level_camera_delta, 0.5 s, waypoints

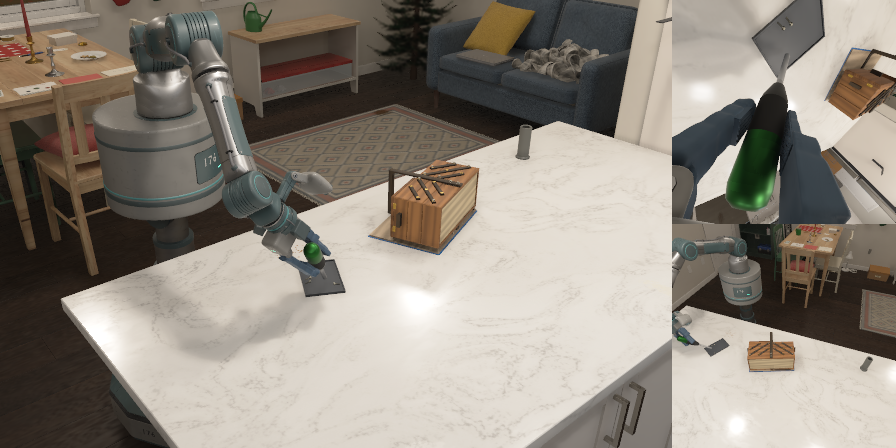R -40 769 1312, 56 75 36, 45 -63 63, 36. Base. Camera 1674, -1 47 88, 100 1 0

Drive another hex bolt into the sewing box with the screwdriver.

R456525479534559514464 B500500500
